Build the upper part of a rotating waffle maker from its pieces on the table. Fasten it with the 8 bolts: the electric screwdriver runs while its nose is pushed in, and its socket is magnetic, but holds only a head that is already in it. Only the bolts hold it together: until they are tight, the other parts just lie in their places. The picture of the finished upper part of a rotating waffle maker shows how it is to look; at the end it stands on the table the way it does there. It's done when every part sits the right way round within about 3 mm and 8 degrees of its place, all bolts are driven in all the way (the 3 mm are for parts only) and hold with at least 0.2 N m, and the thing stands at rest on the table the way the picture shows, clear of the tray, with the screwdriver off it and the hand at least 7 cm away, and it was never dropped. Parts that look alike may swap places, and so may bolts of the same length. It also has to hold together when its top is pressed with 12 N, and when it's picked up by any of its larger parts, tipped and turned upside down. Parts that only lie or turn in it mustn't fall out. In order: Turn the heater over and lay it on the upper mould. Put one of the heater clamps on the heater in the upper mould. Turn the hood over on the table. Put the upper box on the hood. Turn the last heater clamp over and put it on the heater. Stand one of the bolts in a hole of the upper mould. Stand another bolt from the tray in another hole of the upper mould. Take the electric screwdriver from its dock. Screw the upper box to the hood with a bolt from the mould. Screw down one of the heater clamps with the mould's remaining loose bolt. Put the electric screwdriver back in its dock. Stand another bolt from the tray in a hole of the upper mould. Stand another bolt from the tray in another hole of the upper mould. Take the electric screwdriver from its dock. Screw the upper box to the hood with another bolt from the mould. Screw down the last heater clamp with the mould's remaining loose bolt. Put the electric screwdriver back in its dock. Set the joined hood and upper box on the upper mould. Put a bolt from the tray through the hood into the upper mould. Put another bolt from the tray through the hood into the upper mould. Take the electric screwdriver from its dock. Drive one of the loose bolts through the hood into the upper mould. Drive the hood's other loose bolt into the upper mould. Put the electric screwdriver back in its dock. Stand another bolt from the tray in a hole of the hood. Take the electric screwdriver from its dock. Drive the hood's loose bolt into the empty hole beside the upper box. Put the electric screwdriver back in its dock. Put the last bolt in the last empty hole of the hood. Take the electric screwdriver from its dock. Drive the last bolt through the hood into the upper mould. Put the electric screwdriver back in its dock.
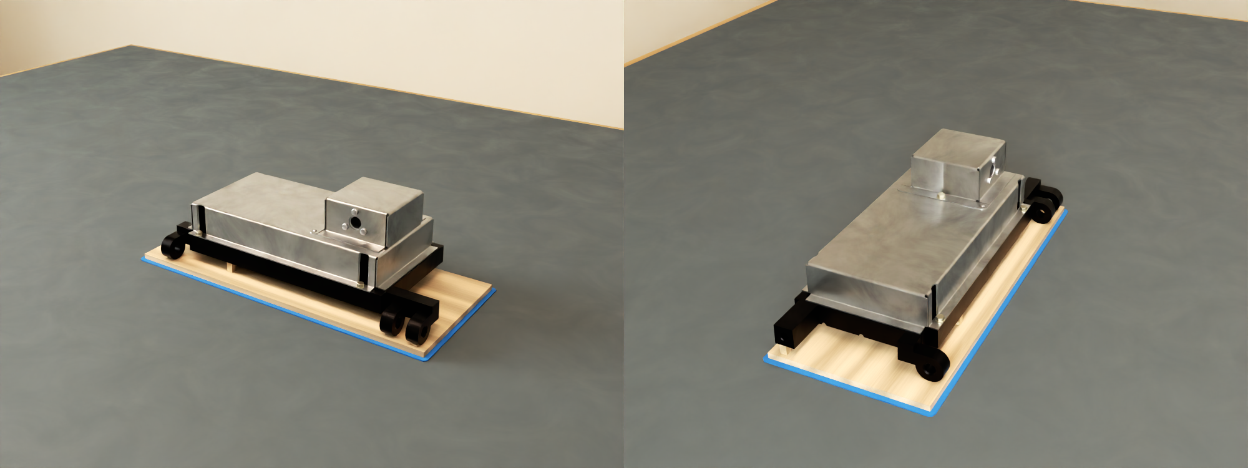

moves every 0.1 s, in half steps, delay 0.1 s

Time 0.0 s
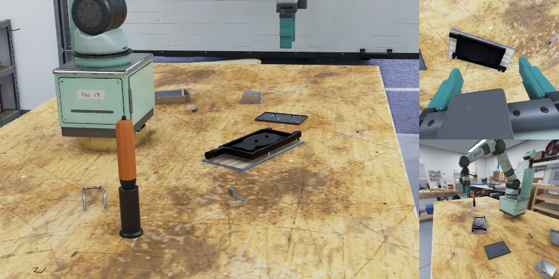C518 R548573658500600500481500402094e478479680

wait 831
R500500500
R495504493499502502500
R490510484496506502460
R480522465492514504460
R469534443488522508460
R460542429484526510460
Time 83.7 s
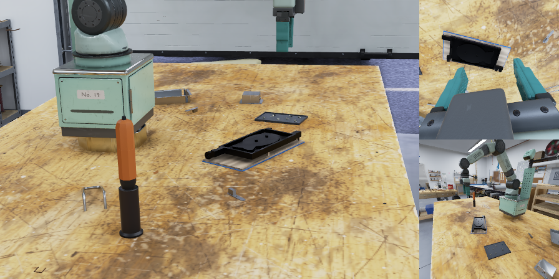C518 R544577651496600495472494404063e479480679

R454544423481528510461
R447546423481528510500
R445546421481528510500
R443544425480528509500
R439538429480528509500
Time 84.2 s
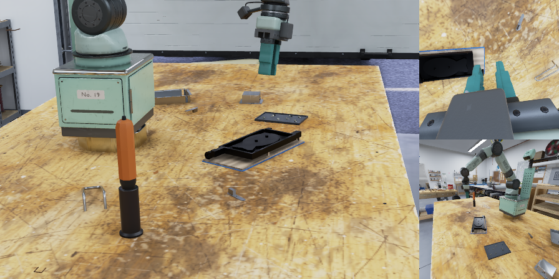C518 R529590629483596479448473419024e484484677

R435536434481526508500
R434536433481526508500
R431540433480526509500
R428538436480524509500
R426538439481524508500
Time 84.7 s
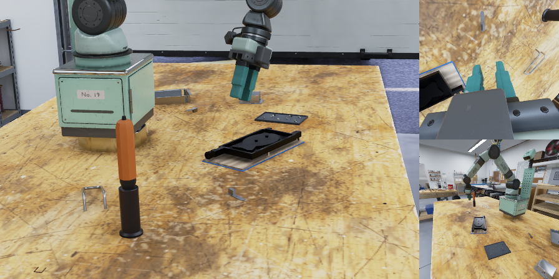C518 R513599614471591470435458436024e489490675

R423536442481524508500
R421534448482522506500
R414534450482522506500
R409534456482520506500
R408534463482520506500
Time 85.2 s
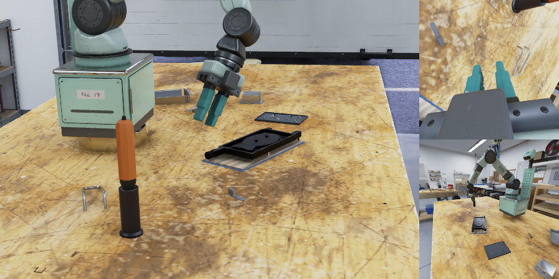C518 R488609599458582462427444461024e495498672

R407534468482520506500
R408534471485520506500
R405534474486518504500
R403532480486518504500
R401532488489518504500
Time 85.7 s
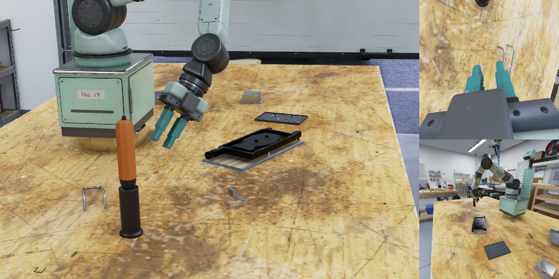C518 R466617593448576460424438480024e502509668

R406534495490518502500
R405534502492520504500
R406530508492520504500
R413528509495516503500
R422532506496512502500
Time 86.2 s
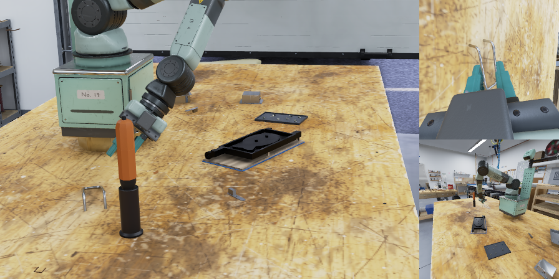C518 R439626594439571465424435498024e505522660

R445528501497508500500
R467520496
R485512496
hold
hold
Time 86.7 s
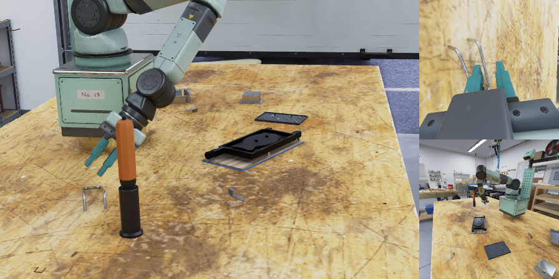C518 R433630594439571466424435500024e504528655

R500500500
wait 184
R504504498
R507508498
R514516499
R521524497499502502500
R527530496
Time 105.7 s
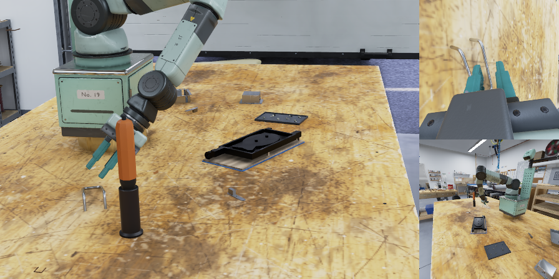C518 R436634593438571466425434501024e505531656

R527530496
R522524495
R514520496
R504514495
R498510496
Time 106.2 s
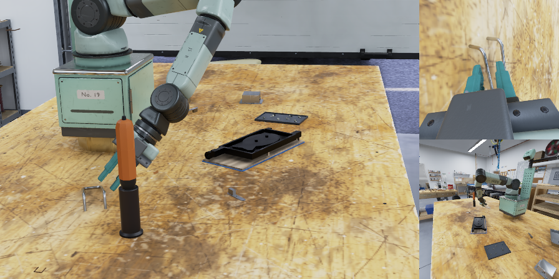C518 R440639592438570466425434501024e507536656

R495506496
R494506498
R493506496
R493508496
R495508496
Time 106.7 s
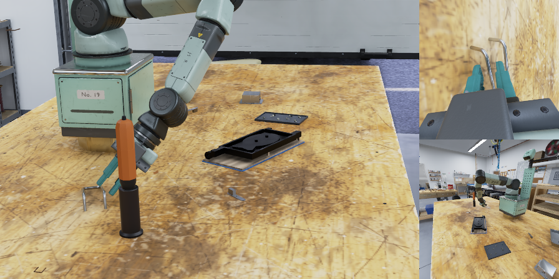C518 R439641591438570466425434501024e506538654

R495506496
R495504496
hold
R498502499
R499502502500500500476
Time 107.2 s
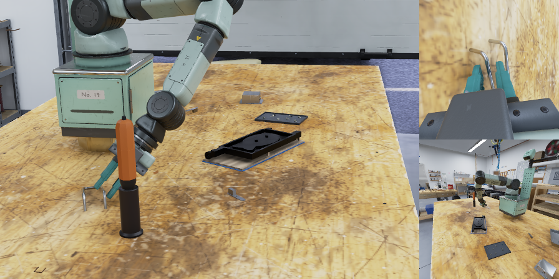C518 R438642590438570466425434501024e506539653

hold
R500500500
hold
hold
hold
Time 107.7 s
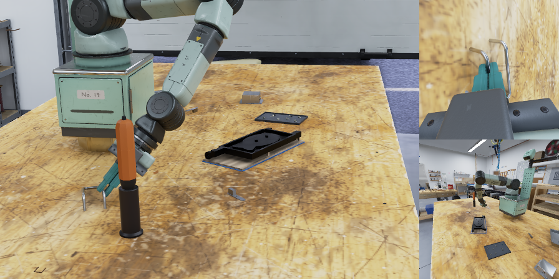C518 R438643591438570466425434501006e506539653

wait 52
R500496500
R500492500
R503482500499500494500
R507474498500502487500
R513472497499502476500
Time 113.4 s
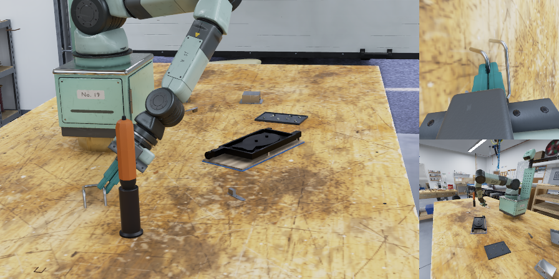C518 R438639590441573466422437502006e504534652

R521474497498502467500
R525476498498504465500
R531480497498504462500
R532484495499504460500
R534486497502504460500
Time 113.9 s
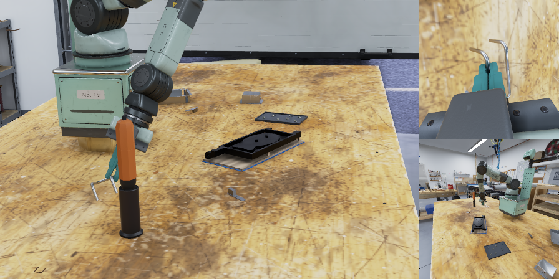C518 R445634589466587465406465505006e489512644

R534488497502504460500
R535488495502504460500
R535490495502504460500
R535492495502504460500
R535496495503504461500
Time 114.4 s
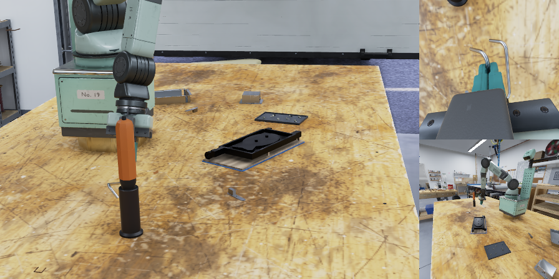C518 R454631588497594467400500509006e464498633

R538496495505506460500e391486459
R538496495505506460500
R537498496505504460500
R535500495505504460500
R535502495506504458500
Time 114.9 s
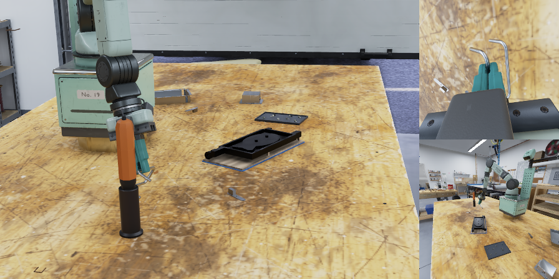C518 R465630586532590469408537515006e436498624

R537504496507504459500
R535506498507504459500
R534508500507502459500
R534510497507502459500
R531516497508502465500
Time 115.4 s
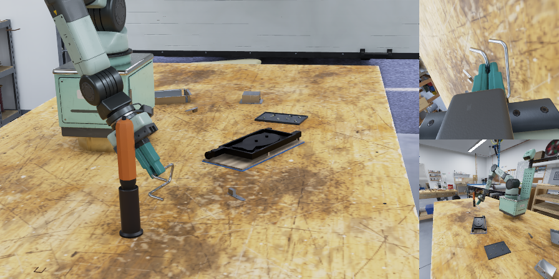C518 R473631586558577473425564520006e406513616

R524522496509502471500
R516522500505502481500
R507520501502502488500
hold
R500506500
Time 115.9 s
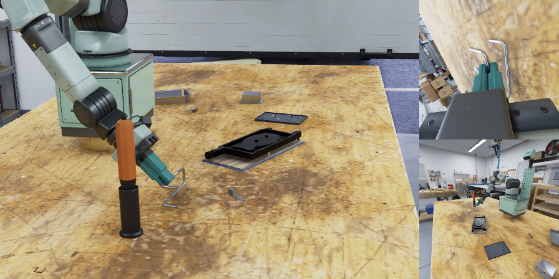C518 R476636585569567474437574523006e393528615

hold
hold
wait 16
R500502500
R500504500
R500506500
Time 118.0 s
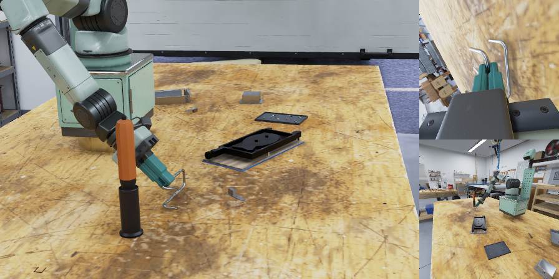C518 R476637585569567474437574523006e393529614

R500506500
R500504500
R500504500
R499504502
R500500500
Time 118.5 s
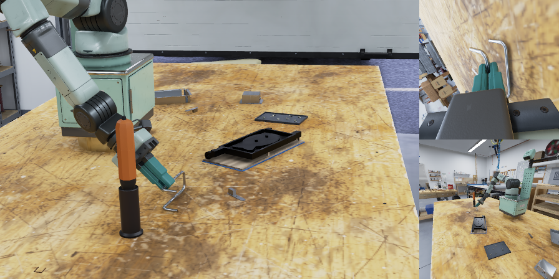C518 R477638585569567474437574523006e393530614

hold
hold
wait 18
R499500502500500500518
hold
hold
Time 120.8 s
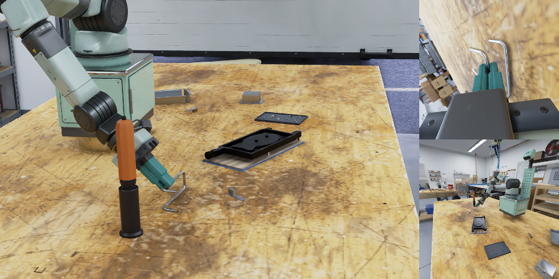C518 R476638585569567474437574523024e393530614

hold
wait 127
R499498502500500500503
R494494501
R490488502502500501500
R486482504504502501496
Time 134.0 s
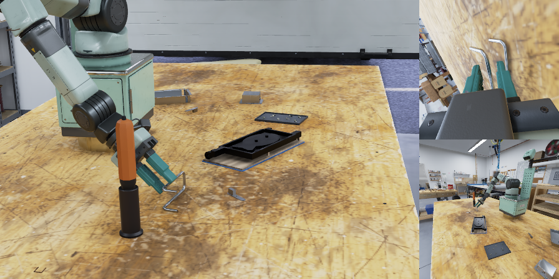C518 R475636586569568474436574523027e392528615

R485480506509506505500
R489482501515512510500
R496484499521516512500
R501488496524520515500
R504490495526522516500
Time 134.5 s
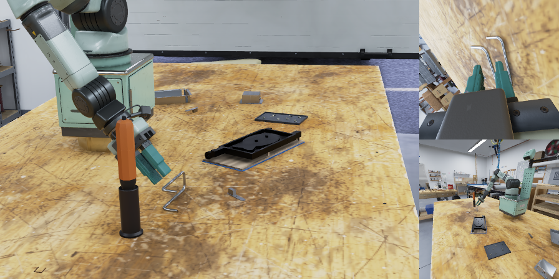C518 R473632586559578478434562544022e397519617

R507490495524524518500
R504492495523524519500
R506492492523524519500
R505494491523526519500
R508494491520526519500
